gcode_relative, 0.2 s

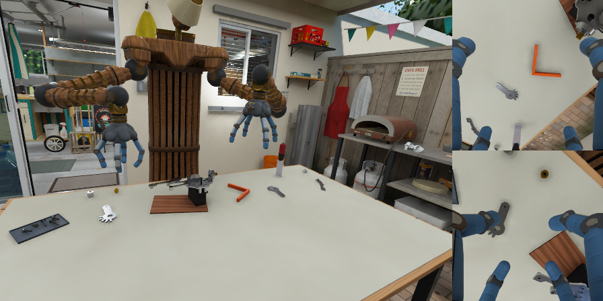R 553 -300 190, 1 0 -100, 6 100 0, 105, tips 0 -68 179, 57 0 179, 0 57 179, -57 0 179. L 645 271 318, 0 0 -100, 0 -100 0, 195, tips 0 110 179, 110 0 179, 0 -110 179, -110 0 179. Base. Camera 1548 -196 540, -90 33 -27, 33 94 7

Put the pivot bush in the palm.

T1 G91 G1 X-24.4 Y-9.5 Z-17.1 A0.3 B0.3 C-0.9 S82.2
T1 M100 (thumb) 0.0 7.3 0.0
T1 M100 (index) -7.3 0.0 0.1
T1 M100 (middle) 0.0 -7.3 0.1
T1 M100 (ring) 7.3 0.0 0.1
